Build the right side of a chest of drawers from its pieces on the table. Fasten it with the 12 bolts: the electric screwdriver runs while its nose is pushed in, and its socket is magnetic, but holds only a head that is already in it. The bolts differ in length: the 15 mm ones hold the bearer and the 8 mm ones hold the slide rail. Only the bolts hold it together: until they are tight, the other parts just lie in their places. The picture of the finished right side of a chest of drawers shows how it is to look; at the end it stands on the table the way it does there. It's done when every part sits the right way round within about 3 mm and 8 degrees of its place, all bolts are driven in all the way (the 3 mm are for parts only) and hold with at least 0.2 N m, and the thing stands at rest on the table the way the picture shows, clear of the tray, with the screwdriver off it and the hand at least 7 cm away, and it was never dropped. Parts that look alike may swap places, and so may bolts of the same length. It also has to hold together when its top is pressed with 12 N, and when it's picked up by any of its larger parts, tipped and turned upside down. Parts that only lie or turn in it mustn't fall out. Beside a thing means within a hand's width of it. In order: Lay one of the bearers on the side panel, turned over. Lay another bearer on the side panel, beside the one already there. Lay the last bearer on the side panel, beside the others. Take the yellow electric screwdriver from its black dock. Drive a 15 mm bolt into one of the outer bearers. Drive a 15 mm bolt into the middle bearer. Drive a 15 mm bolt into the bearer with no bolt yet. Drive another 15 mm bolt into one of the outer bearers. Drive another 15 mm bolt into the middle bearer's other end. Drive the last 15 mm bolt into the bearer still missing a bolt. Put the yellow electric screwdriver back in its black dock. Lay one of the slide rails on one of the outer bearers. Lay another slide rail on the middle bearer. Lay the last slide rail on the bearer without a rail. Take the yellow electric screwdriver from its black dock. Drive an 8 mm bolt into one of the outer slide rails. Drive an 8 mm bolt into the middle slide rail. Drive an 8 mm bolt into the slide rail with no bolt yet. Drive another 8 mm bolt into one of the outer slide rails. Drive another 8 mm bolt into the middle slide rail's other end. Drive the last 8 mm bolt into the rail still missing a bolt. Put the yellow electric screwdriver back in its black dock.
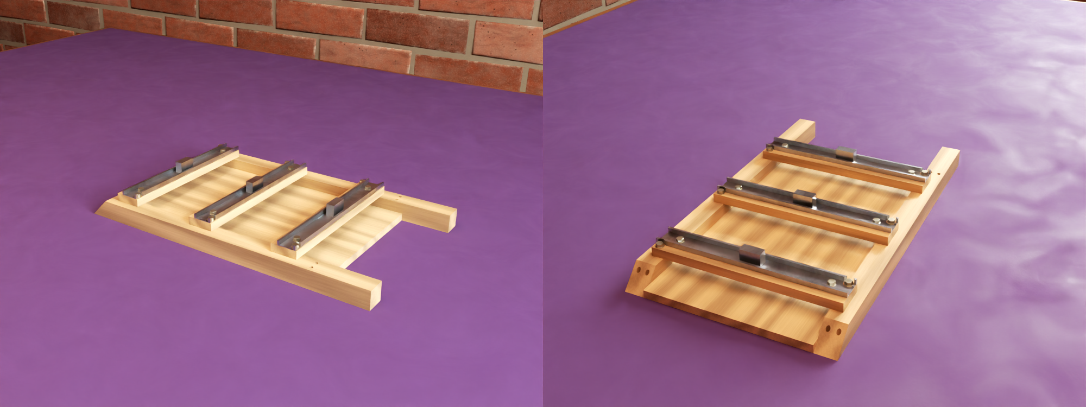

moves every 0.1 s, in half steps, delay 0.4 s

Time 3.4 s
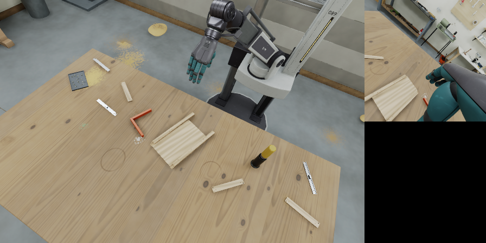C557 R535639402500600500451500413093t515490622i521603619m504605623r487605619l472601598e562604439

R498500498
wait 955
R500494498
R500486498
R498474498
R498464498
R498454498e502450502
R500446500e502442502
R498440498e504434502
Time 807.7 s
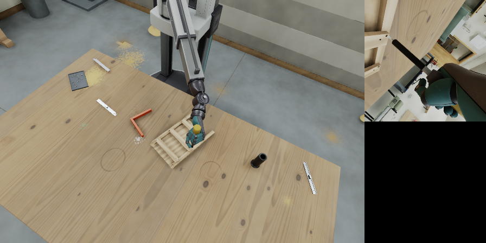C557 R521697348427509432568516429000t536565602i519531574m505528574r492526568l480527568e533677425

hold
hold
Rr501501490
Ri500499495
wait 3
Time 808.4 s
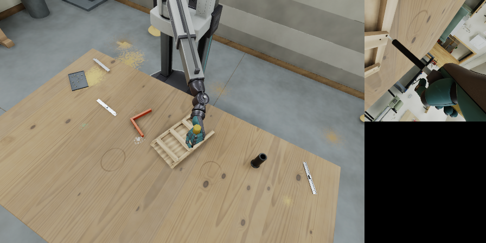C557 R521697348427509432568516429000t536565602i519531574m505528574r492526568l480527568e533677425

Rr500501490
hold
Ri501499495
hold
Rr499501490
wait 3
Rl502501486
hold
hold
Rt498503498
hold
hold
Rr500501489
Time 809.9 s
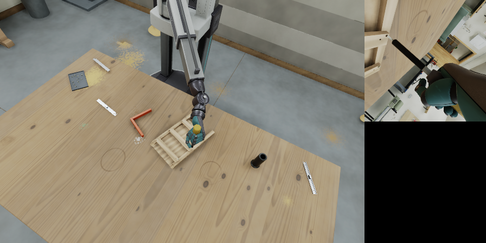C557 R521697348427509432568516429000t536566601i519531574m505528574r491526568l480527568e533677425

Rt498502499
Rl502500485
hold
hold
hold
Ri502499495r501501490
Rl503501485
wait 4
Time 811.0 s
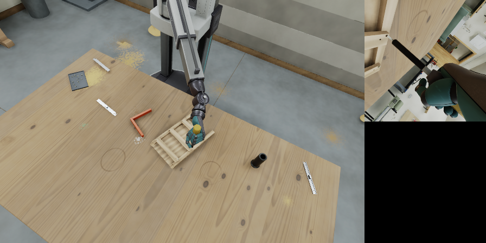C557 R521697348427509432568516429000t536565601i519531574m505528574r492526568l480527568e533677425

Rr500501489
Ri501500495
hold
hold
Rr499501490
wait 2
Rt498501500
Ri500499495l502500485
hold
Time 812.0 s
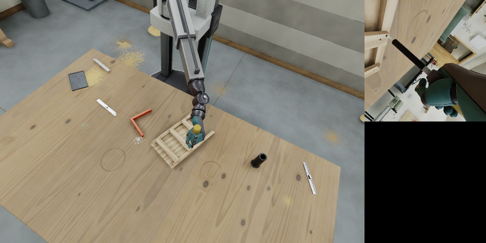C557 R521697348427509432568516429000t536566601i519532574m505528574r491526568l480527568e533677425

hold
Ri501499495
Rt499502499
hold
Rr500501489
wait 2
Rl503501484
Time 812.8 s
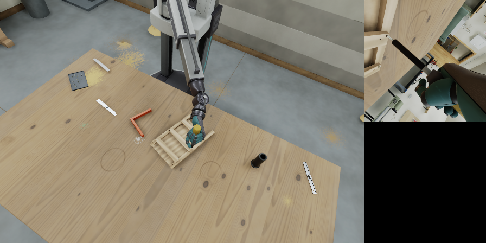C557 R521697348427509432568516429000t536565602i519532573m505528574r491526568l480527568e533677425

hold
Rr501502490
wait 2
Ri501498495
hold
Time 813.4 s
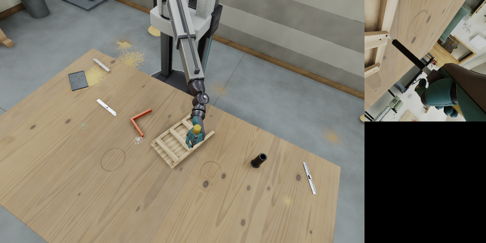C557 R521697348427509432568516429000t536565602i519532573m505528574r492526568l480527568e533677425

Rr500501489
hold
hold
Rr499501489
Rl502500484
hold
hold
Ri502499495
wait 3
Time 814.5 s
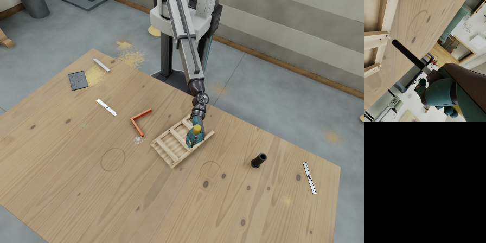C557 R521697348427509432568516429000t536565602i519531574m505528574r491526568l480527568e533677425

Rt498503499
Ri501500495l503501484
Rr500502490
hold
hold
hold
Ri500499495
hold
Rr500501490
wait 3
Rl503500485
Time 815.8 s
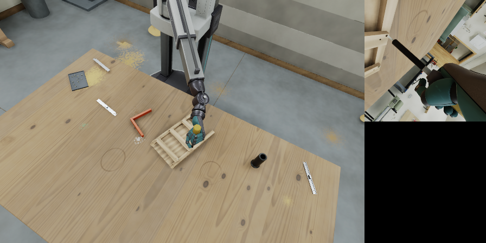C557 R521697348427509432568516429000t536566602i519532573m505528574r492526568l480527568e533677425

hold
hold
Rt498502499
hold
Ri501499495l502500485
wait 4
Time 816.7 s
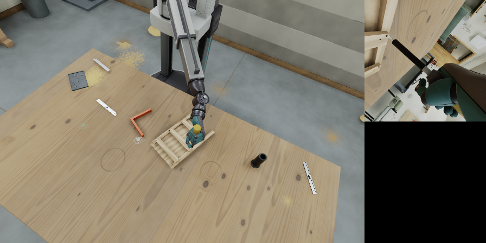C557 R521697348427509432568516429000t536565602i519532573m505528574r492526568l480527568e533677425

R498500502
R498502500
R498502500i501498495l503501485
R496502500
R496504500
R498498500
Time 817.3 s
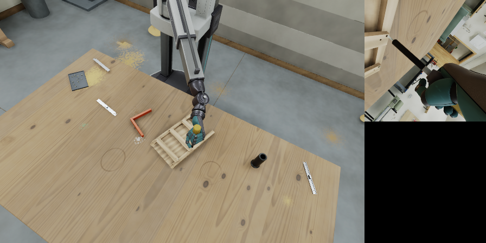C557 R521697349427509432568516429000t536565602i519532573m505528574r492526568l480527568e533677425

hold
Rt498502498
hold
hold
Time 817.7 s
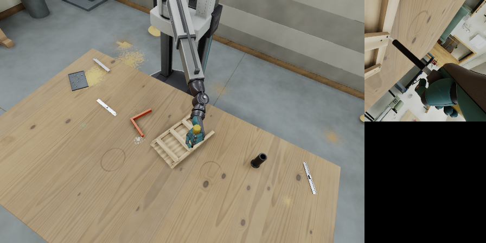C557 R521697349427510432568516429000t536565602i519531574m505528574r492526568l480527568e533677425

Ri502499495
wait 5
Rt498502500
Ri501500495l502500485
hold
Rt498502499
Rr501501489
hold
hold
Rl503501485
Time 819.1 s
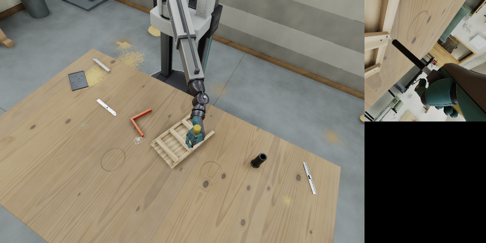C557 R521697349427509432568516429000t536566601i519531574m505528574r492526568l480527568e533677425

Rr500501489
Ri500499495
hold
hold
hold
hold
Rr499501490
hold
Ri501499495
hold
Rl502500485
hold
hold
hold
hold
Rr500501490
hold
Ri502499495
Rl503501485
hold
Rr501501490
hold
hold
hold
hold
Ri501499495r500501490
hold
hold
hold
hold
Rr499501490
hold
Ri500499495
Rt499502499
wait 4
Rr500501490
hold
Ri501499496
hold
hold
Rl502500485
hold
Rt498503499
hold
hold
hold
Rr501501490
hold
Rl503501485
hold
hold
Rt498502498r500501490
hold
Ri502499495
Rt498502499
hold
Rr499501490
hold
Rt498502500i501499495
hold
hold
Rt498502499
hold
hold
Rr500501490
Ri500499495
hold
hold
R496498500
R494496500
R494496498l502500485
R496498498i501499495
hold
R500500500
R500500502
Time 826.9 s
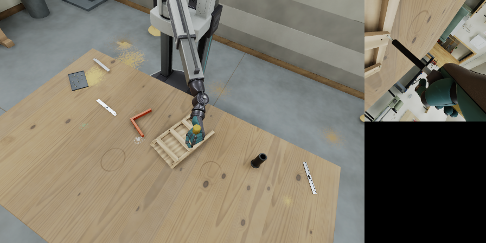C557 R521697349427509432568516429000t536565602i519531574m505528574r491526568l480527568e533677425

hold
Rr501501490
Rl503501485
hold
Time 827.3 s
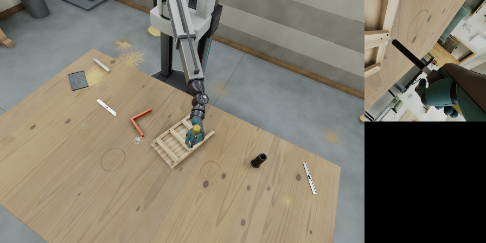C557 R521697348427509432568516429000t536565602i519531574m505528574r491526568l480527568e533677425

R496500500
R496502500r500501490
R498502500i502499495
R498504500
R498504500
R498504500
R500504500i501499495
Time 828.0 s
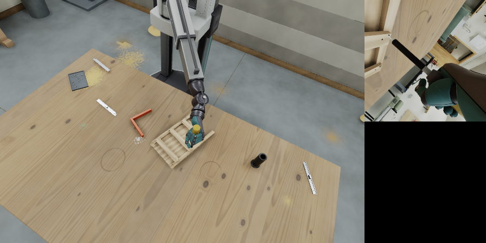C557 R521697349427509432568516429000t536565602i519531574m505528574r492526568l480527568e533677425

R500504500
R498504502r499501490
R498504502
hold
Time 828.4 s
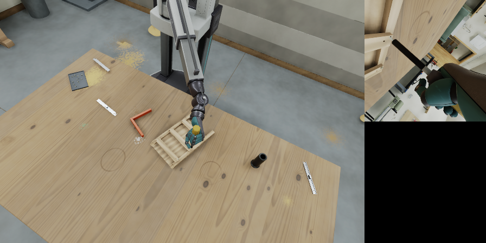C557 R521699348427509432568516429000t536565602i519531574m505528574r492526568l480527568e533679425

R498498500
Rt499503498
hold
hold
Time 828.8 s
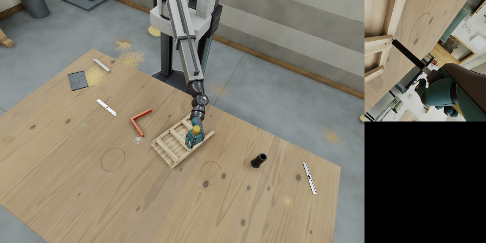C557 R521699349427509432568516429000t536565602i519531574m505528574r491526568l480527568e533679425

hold
Rt498502499r500501490
Rl502500485
Ri500499495
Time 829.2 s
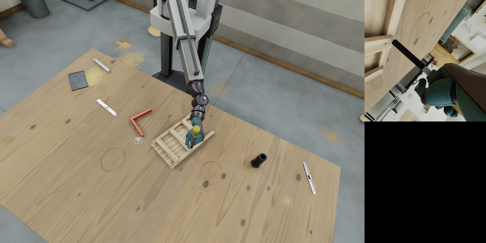C557 R521699349427509432568516429000t536565601i519531574m505528574r491526568l480527568e533679425

hold
hold
Rr501502490
hold
Ri501499495
Rl503501485
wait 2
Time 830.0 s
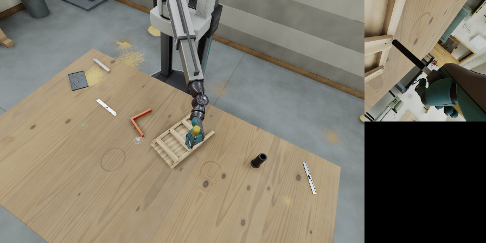C557 R521699349427509432568516429000t536565602i519531574m505528574r492526568l480527568e533679425

Rr500501490
hold
hold
Rr499501490
hold
hold
Rt498502500
hold
hold
Rt498502499
hold
Rr500501489
hold
hold
hold
hold
Rt498502498
Ri502499495
hold
hold
Ri501499495
hold
Rr501501490
Rt498502500
hold
hold
hold
hold
Rr500501489l502500486
hold
hold
hold
Rt498503498r499501490
hold
Ri500499495
hold
hold
hold
Ri501499495l503501485
Rt499502499
Rr500501489
hold
hold
hold
hold
Rr501502490
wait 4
Rr500501489
hold
Ri502499495
hold
Rr499501489
hold
hold
Ri501499495
hold
hold
hold
Ri500499495l502500486
hold
Rr500501490
hold
hold
Rt498502500
hold
hold
hold
Rr501502489
hold
R498500500502500498500t498503498
R498504500l503501485
R498508500i501499495
R498510500
Rr500501489
hold
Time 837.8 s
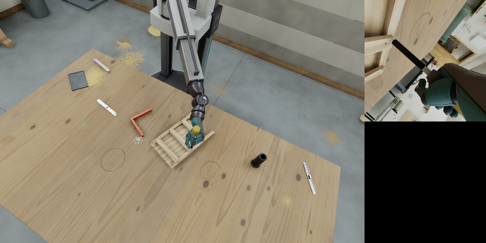C557 R521699349427509432568516429000t536565602i519531574m505528574r492526568l480527568e533679425

hold
R498506500
R498508500
Ri502499495
